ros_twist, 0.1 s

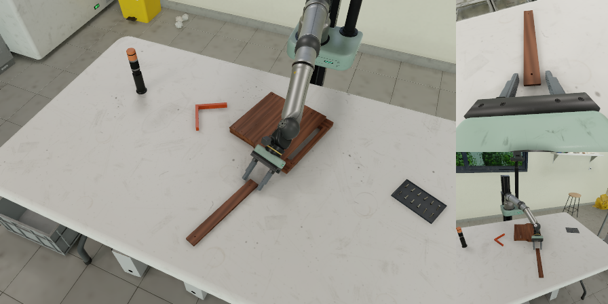R 938 60 777, 78 -26 -56, -32 -95 0, 56. Base. Camera 1634 326 1849, -56 -29 -77, -42 91 -3

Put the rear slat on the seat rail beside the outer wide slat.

twist: {linear: {x: 0.000, y: -0.001, z: -0.003}, angular: {x: 0.00, y: 0.00, z: 0.00}}
gripper: {position: 0.022}
cmd_vel: {linear: {x: 0.000, y: 0.000}, angular: {z: 0.00}}
